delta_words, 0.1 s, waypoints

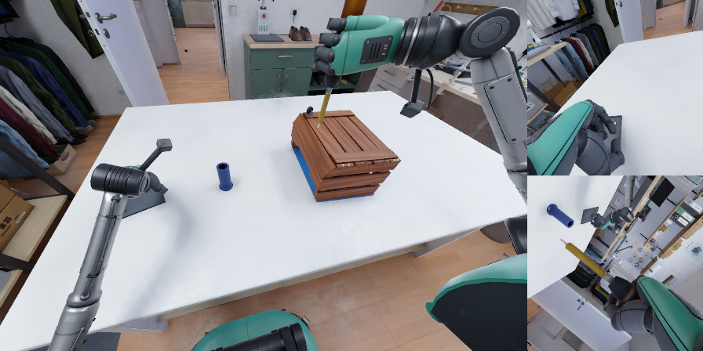R 115 90 424, -42 12 90, -89 14 -44, 0, tips 34 64 102, 20 39 66, 5 37 66, -9 34 62, -22 32 59. L -293 428 334, 16 95 28, 82 3 -57, 1, tips 17 -35 107, 18 -59 108, 7 -44 74, -10 -40 66, -21 -39 59. Base. Head -14 37. Camera 1244, 3 74 68, 100 -4 0

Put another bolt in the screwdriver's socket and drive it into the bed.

R right 46 down 22 near 4 tipnear 1t500500500i501507491m499510492r498510492l499509488 L left 32 down 14 near 21 tipnear 5 ccw 17 tipleft 1 close 1t500500500i500500500m500500500r500500500l500500500 B500500500
